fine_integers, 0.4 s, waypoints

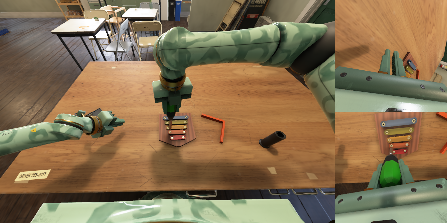R 421 -16 217, 1 0 -100, 17 -98 0, 34. L 448 218 85, 54 -37 -75, 42 -65 63, 7. Base. Camera 166 -1 542, 60 -1 -80, -1 -100 0
42077,-1644,21672,-31252,-2726,-88,3417,44787,21843,8465,23683,8180,5602,709,0,0,0

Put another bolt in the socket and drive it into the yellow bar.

42125,-1687,21470,-31246,-2733,-91,0,46627,28352,8046,19714,17477,1731,854,-5,4,1
